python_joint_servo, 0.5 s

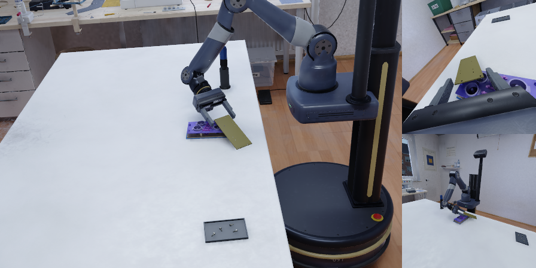R joints -5 61 82 56 84 -146, 441 219 49, -46 78 -42, 87 50 -1, 80. Torso joints 430. Base. Camera 443 1758 900, 4 -86 -51, -100 -1 -8
arm.servo_j([-0.090, 1.063, 1.426, 0.972, 1.469, -2.552])
arm.gripper.move(0.080)
torso.move(0.430)
base.move(0.000, 0.000, 0.000)

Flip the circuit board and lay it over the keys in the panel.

arm.servo_j([-0.084, 1.035, 1.425, 0.953, 1.485, -2.519])
